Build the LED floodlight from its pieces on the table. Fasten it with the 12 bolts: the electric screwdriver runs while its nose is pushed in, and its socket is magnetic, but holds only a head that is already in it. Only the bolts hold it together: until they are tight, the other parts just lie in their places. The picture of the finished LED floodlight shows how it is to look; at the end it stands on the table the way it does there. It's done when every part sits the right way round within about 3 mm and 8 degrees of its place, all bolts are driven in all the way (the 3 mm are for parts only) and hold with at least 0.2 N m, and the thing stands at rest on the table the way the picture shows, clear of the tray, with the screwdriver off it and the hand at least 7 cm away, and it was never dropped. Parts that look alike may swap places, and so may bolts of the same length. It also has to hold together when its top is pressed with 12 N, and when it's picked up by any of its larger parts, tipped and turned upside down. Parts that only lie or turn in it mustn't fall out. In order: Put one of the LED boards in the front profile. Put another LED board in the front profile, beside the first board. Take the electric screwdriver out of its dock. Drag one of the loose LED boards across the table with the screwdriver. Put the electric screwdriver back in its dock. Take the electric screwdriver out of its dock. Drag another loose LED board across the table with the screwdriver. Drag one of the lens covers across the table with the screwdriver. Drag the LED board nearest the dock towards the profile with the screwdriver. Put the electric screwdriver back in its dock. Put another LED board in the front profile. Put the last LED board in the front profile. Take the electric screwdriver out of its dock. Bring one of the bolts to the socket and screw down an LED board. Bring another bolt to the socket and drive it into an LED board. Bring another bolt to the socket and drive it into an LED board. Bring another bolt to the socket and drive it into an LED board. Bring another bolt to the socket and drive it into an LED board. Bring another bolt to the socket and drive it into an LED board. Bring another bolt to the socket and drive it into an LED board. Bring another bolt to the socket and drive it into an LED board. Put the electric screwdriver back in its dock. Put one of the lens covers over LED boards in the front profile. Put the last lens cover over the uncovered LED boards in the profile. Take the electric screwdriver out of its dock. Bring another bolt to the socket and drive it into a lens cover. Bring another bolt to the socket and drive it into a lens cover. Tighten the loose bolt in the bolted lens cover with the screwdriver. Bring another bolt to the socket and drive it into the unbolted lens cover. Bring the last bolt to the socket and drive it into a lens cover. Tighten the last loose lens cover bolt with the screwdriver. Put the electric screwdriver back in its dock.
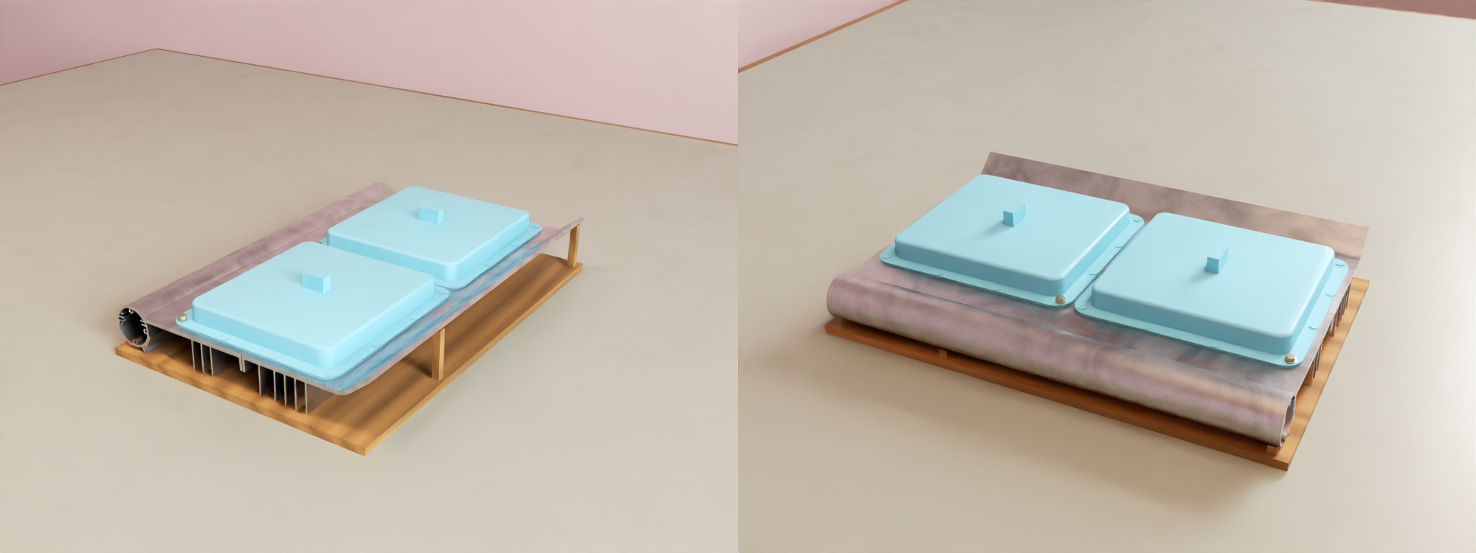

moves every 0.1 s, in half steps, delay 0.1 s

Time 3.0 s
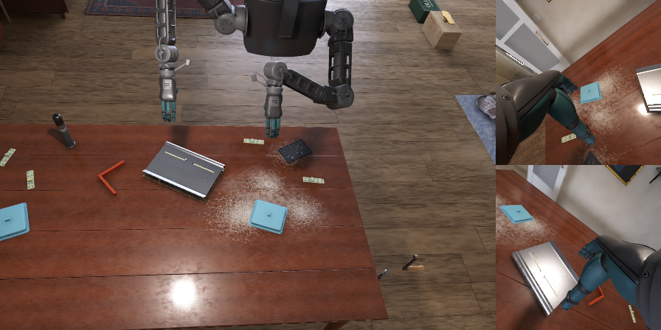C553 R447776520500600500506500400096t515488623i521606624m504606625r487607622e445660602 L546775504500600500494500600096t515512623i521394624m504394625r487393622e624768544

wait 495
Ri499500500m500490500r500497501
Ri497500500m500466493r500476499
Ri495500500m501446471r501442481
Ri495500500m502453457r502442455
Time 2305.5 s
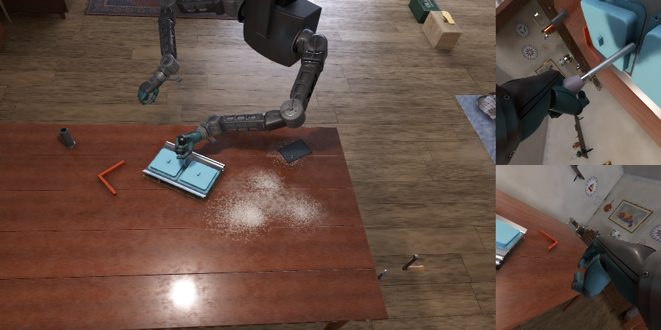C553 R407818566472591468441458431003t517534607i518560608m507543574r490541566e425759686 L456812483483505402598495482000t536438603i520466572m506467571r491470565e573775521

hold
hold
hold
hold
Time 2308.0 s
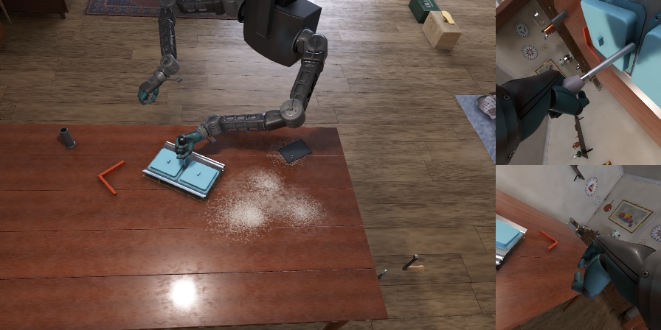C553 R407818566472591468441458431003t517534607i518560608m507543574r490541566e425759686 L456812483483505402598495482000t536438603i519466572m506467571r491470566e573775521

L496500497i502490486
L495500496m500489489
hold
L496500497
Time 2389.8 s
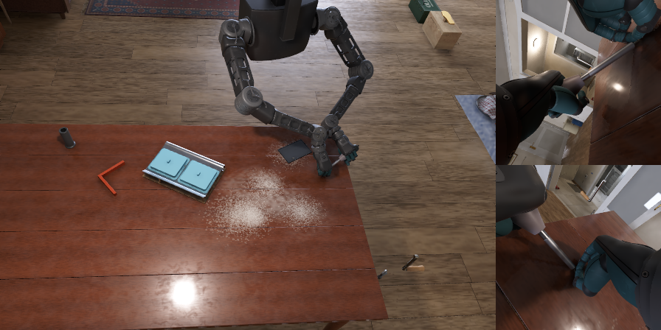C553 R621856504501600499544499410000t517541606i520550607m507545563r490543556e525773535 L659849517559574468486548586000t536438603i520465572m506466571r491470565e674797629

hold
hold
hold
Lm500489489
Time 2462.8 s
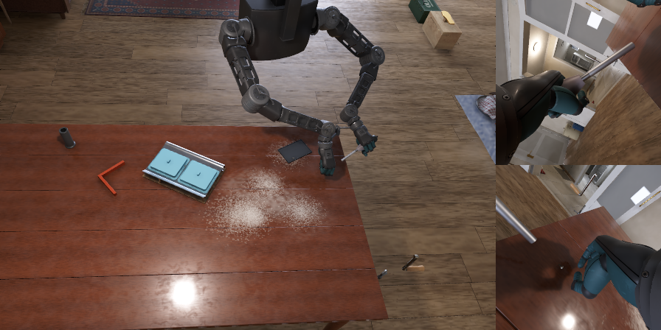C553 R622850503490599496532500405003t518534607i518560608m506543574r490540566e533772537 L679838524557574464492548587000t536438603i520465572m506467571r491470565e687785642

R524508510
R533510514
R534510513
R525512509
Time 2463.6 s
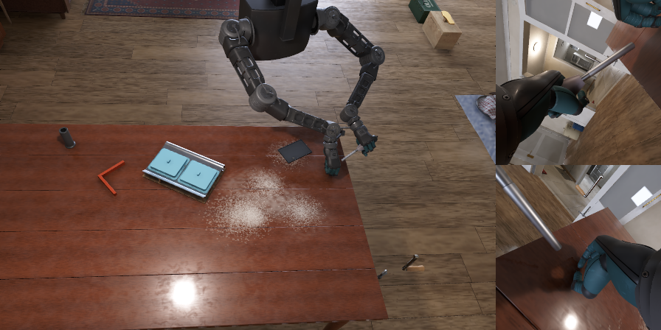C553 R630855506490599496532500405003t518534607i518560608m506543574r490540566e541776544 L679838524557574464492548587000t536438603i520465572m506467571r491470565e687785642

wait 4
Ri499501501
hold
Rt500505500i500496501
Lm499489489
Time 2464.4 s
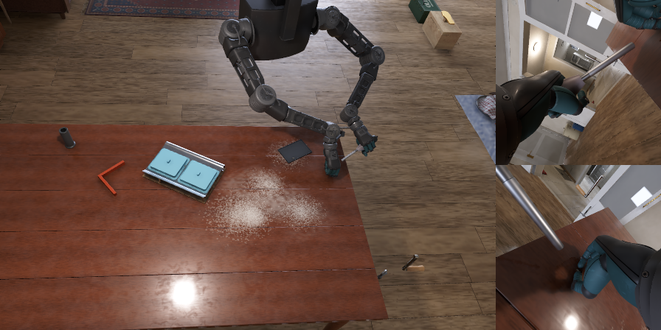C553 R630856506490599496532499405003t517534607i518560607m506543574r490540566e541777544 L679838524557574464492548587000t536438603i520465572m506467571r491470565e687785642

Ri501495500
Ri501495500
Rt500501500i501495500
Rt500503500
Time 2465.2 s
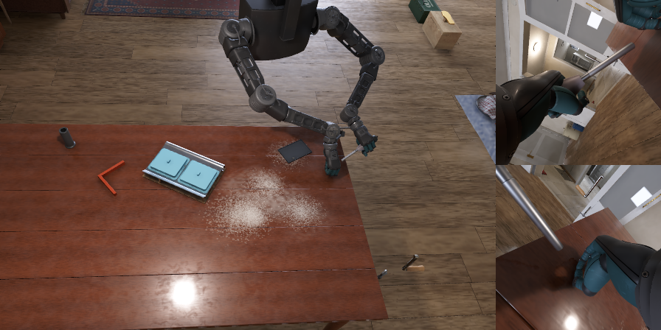C553 R630855506490599496532499405000t518540607i519553608m506543574r490540566e541777544 L679838524557574464492549587000t536438603i520465572m505467571r491470565e687785642

R499492503m500500497r500500497e496506500 Lm500489490
R499482498m500500497r500500497
R499478498m500500497e491504496
R499478498m500500497r500501497
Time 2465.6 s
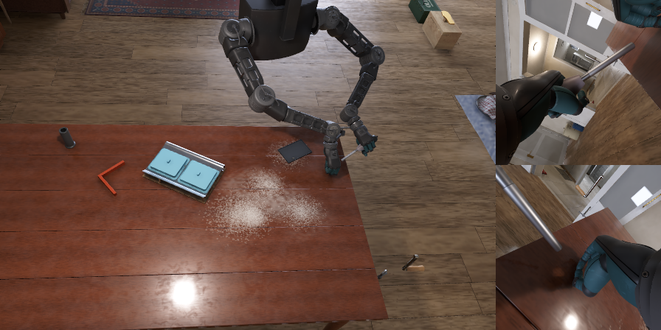C553 R630853506490599496532500405000t517539606i519553608m506544569r490540562e540778543 L679838524557574464492548587000t536438603i520465572m505467571r491470565e687785642

R500484500m500500497
hold
hold
hold
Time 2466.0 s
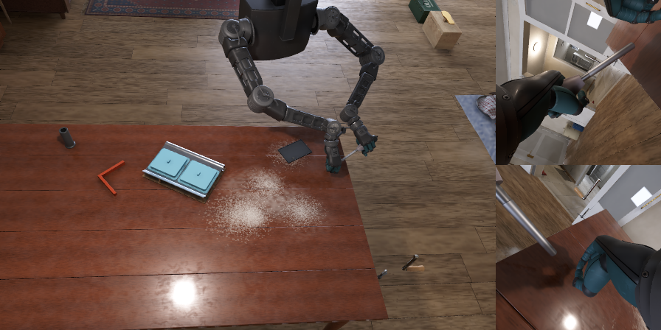C553 R630850506490599496532500405000t517539606i519553608m506544566r490541559e539777543 L679838524557574464492548587000t536438603i520465572m505467571r491470565e687785642

Li501490485
hold
hold
Lm501489489
hold
hold
hold
hold
Lm500489489
hold
hold
hold
hold
Lm499489490
hold
hold
hold
hold
hold
hold
Li502490485
hold
Lm500489489
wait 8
Li502490486
hold
hold
hold
Lm501489490
hold
hold
hold
hold
Lm500489489
hold
hold
Lm499489490
hold
hold
hold
Ri501497498
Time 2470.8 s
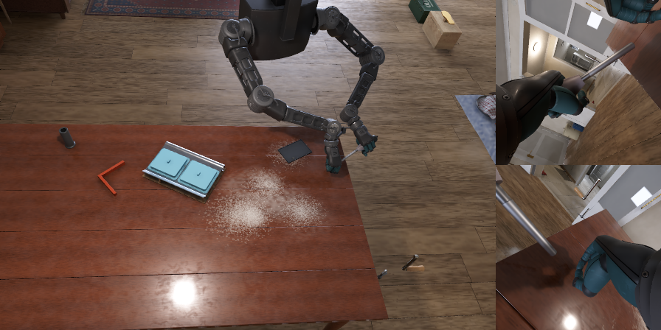C553 R630850506490599496532500405000t517539606i519553608m506544566r490541559e539777543 L679838524557574464492548587000t536438603i520465572m505467571r491470565e687785642

R500498500501500502500 Li501490485
R492488502506492506500 Lm500489489
R483476507511482512500i500497499
R469480510520466524500
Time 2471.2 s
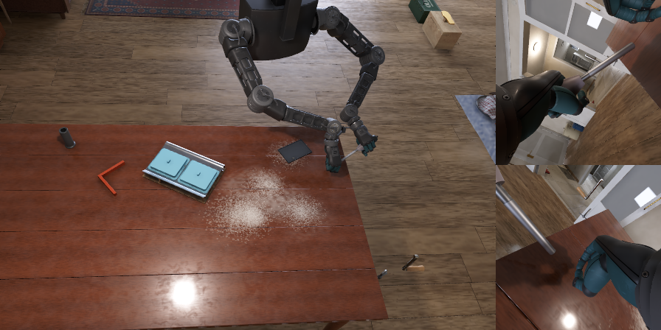C553 R628848507486599500538505408000t517539607i519552608m506544566r490541559e537776541 L679838524557574464492548587000t536438603i519465572m505467571r491470565e687785642

R459488517526450531500
R455496522532440530500
R456500524534434525500
R461504521532430517500t500503498i501497498e472492486
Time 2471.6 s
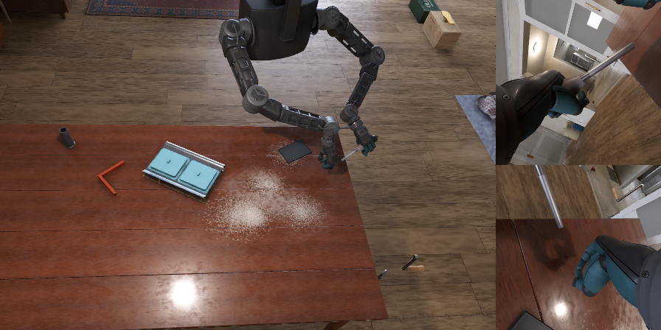C553 R618846511463592509568534435000t517539607i519552608m506544566r490541559e531773537 L679838524557574464492549587000t536438603i519465572m505467571r491470565e687785642

R465506519531426511500
R469506514530426502500
R474506512528426494500
R479500507523426483500
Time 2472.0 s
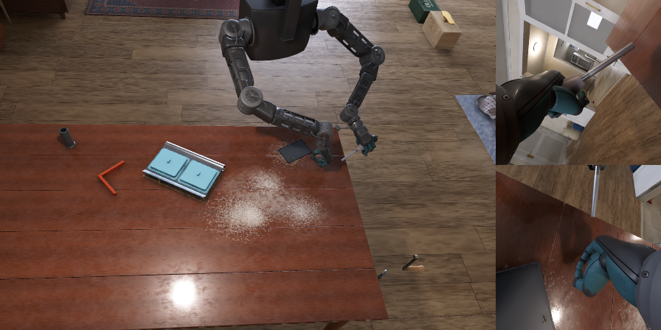C553 R612847515456590507587544481000t517539606i520552608m506544566r490541559e527773536 L679838524557574464492548587000t536438603i519465572m505467571r491470565e687785642

R483496502519426476500
R488496499513426470500
R492502498510430465500
R496510493505434459500e478522505
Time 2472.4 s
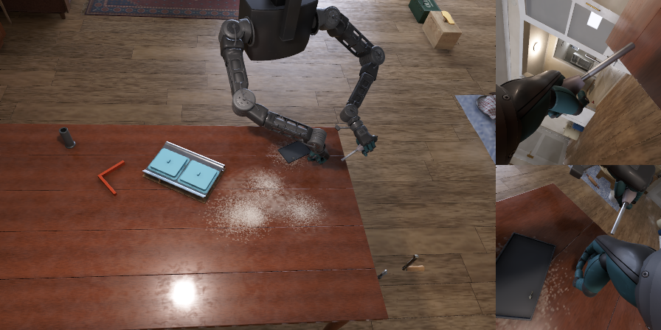C553 R609847515473596498590526535000t517539606i520552608m506544566r490541559e520777536 L679838524557574464492549587000t536438603i519465572m505467571r491470565e687785642

R499516489501438456500
R501522490498452462500
R501528493496470472500
R501526497497484486500
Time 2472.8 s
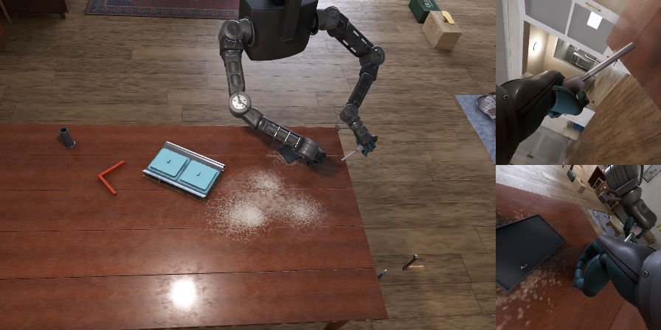C553 R610851513503600493573502568000t517539606i520552608m506544566r490541559e517782538 L679838524557574464492548587000t536438603i519465572m505467571r491470565e687785642

R499522498t500502499
R502514499t500501500i500499500 Li502490486
R502504499t500499500i500501500
Rt500497500i500503500
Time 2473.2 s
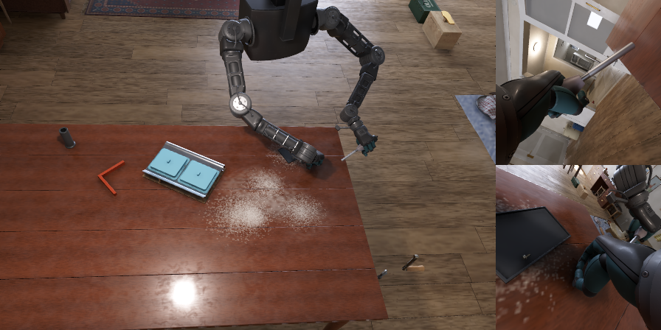C553 R610855513507599493570500572000t517539606i520552608m506544566r490541559e518785539 L679838524557574464492548587000t536438603i520465572m505467571r491470565e687785642

Rt500494500i500506500
Rt500496500i499507500m500500504r500499503
Rm500500506r500499505
Rt500499500i499502500m500500506r500499505
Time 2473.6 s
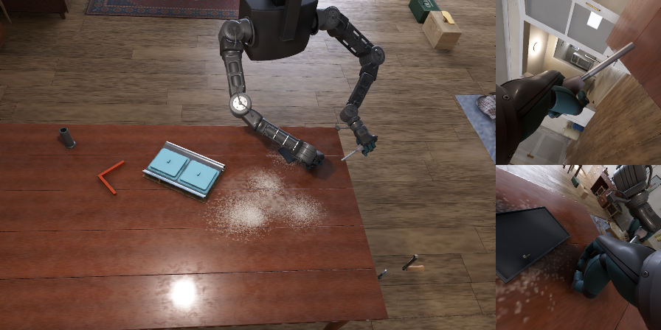C553 R610855513507599493570500572002t517534606i519560608m506543570r490540562e518785539 L679838524557574464492548587000t536438603i520465572m505467571r491470565e687785642

Rm500500504r500500503
Rr500500502
hold
Rm500500501
Lm500489490
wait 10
R500490500
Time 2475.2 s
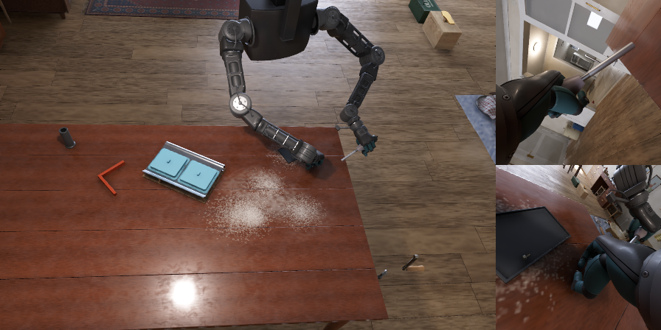C553 R610855513507599493570500572003t517534606i518560608m506543574r490540566e518785539 L679838524557574464492548587000t536438603i520465572m506467571r491470565e687785642

R499472503501502502500
R492460511506516515500
R483460523512534535500 Lm500489489
R475472529513550550500e497466481
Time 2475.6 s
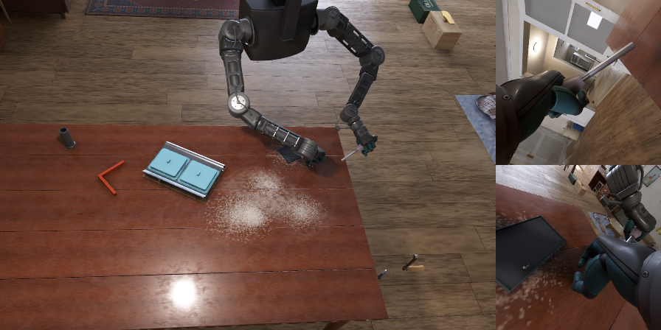C553 R608848515494600497578507563003t517534606i518560608m506543574r490540566e515782537 L679838524557574464492549587000t536438603i520465572m506467571r491470565e687785642

R474486532511558553500
R475498529505564552500
R479504528501568547500
R484504525496570543500
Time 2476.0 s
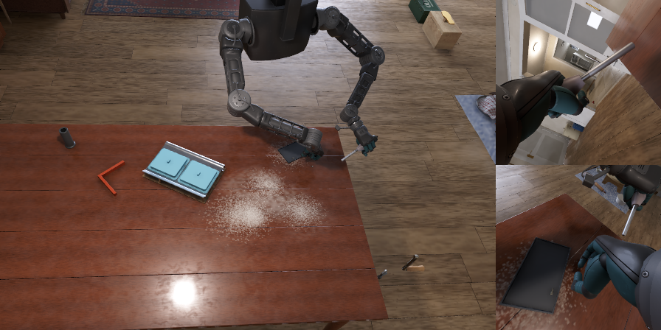C553 R601846523459591512590537523003t517534606i518560608m506543574r490540566e516777534 L679838524557574464492548587000t536438603i520465572m506467571r491470565e687785642

R488502520490572540500e511482494
R490500515485572535500
R491500509482574530500
R495502507477576524500
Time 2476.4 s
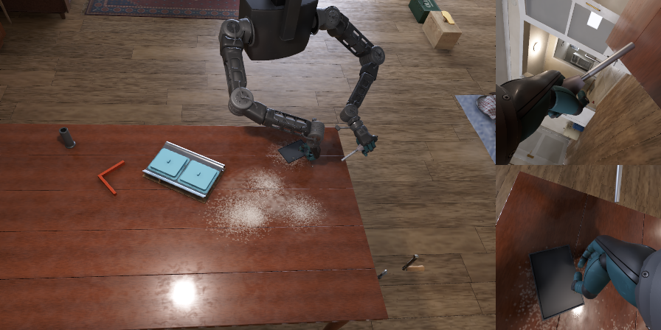C553 R598846526448580530576559472003t517534606i518560608m506543574r490540566e517774533 L679838524557574464492549587000t536438603i520465572m506467571r491470565e687785642

R497502504472576520500
R502498499471576513500e507490496
R503498494467574506500
R505496488462574502500
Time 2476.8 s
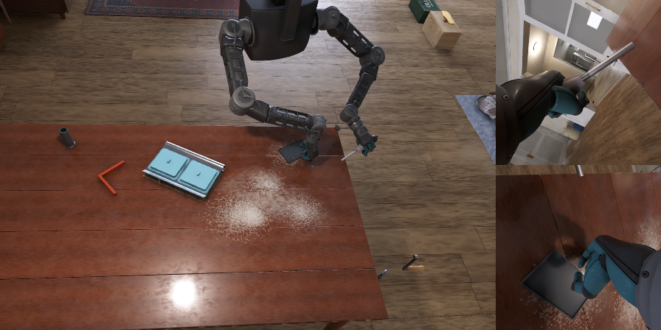C553 R598846527460583538540554426003t517534606i518560608m506543574r490540566e519772533 L679838524557574464492548587000t536438603i520465572m506467571r491470565e687786642

R505498488461574496500
R509498486460572490500
R509498484460568485500e506506506
R510498481459566479500
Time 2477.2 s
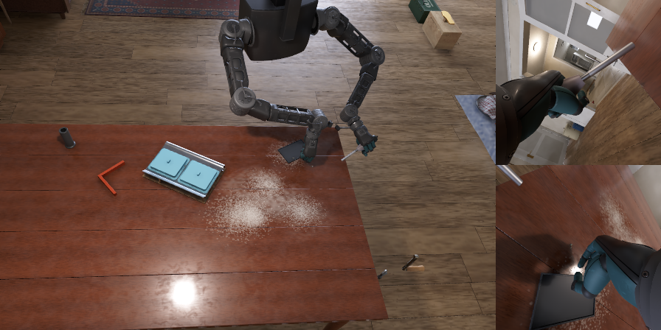C553 R600846524481593530501531405003t517534606i518560608m506543574r490540566e519774534 L679838524557574464492548587000t536438603i520465572m506467571r491470565e687786642

R509498479456566474500
R508504482458562468500 Li501490485
R508508482459558466500e502526512
R507514483465548469500
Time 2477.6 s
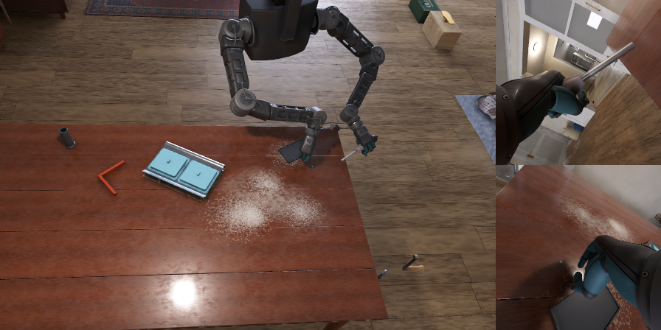C553 R603847519509600502459506409003t517534606i518560608m506543574r490540566e520777536 L679838524557574464492548587000t536438603i519465572m506467571r491470565e687785642

R507522487476530477500
R504522495488516486500
hold
R502502499
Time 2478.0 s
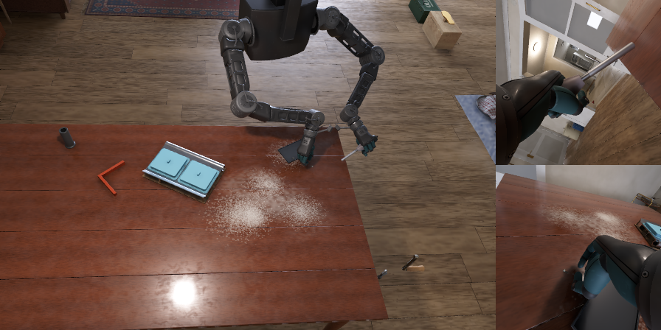C553 R605851516523596484442500419003t517534606i518560608m506543574r490540566e521783539 L679838524557574464492548587000t536438603i519465572m506467571r491470565e687785642

R501500497
hold
hold
Lr500490487
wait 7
Li502490486
hold
Lr499490487
hold
hold
hold
Lm499489490
hold
hold
hold
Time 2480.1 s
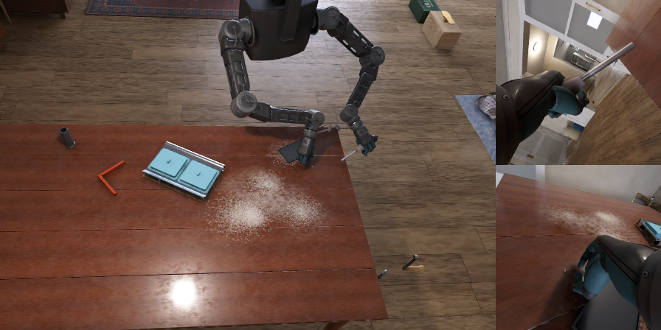C553 R605851516523596484442500418003t517534606i518560608m506543574r490540566e521783539 L679838524557574464492548587000t536438603i520465572m505467571r491470565e687785642

hold
hold
Lm500489490
hold
hold
hold
hold
hold
Lm500489489
Lr499490487
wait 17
R505502497500502500500
R517508489500504500500
R526512486500508500500
R525514487
R516516491500504500500
